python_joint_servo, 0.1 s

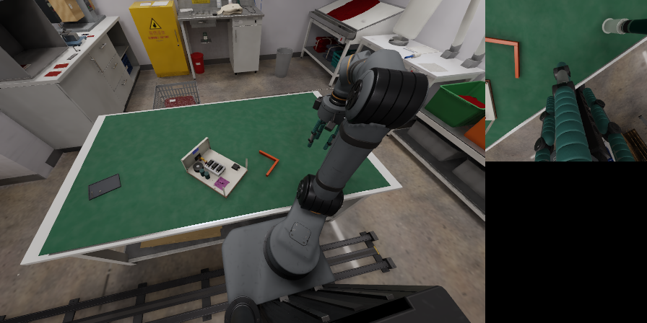R joints 47 -16 3 107 -25 82 -58, 409 -266 269, 0 -2 -100, 6 -100 2, 58. Torso joints 708. Base. Camera 12 152 773, 58 -13 -80, -22 -98 0
arm.servo_j([0.819, -0.279, 0.049, 1.865, -0.436, 1.434, -1.010])
arm.gripper.move(0.058)
torso.move(0.708)
base.move(0.000, 0.000, 0.000)

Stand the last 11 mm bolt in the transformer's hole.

arm.servo_j([0.741, -0.320, 0.000, 1.935, -0.422, 1.417, -0.964])
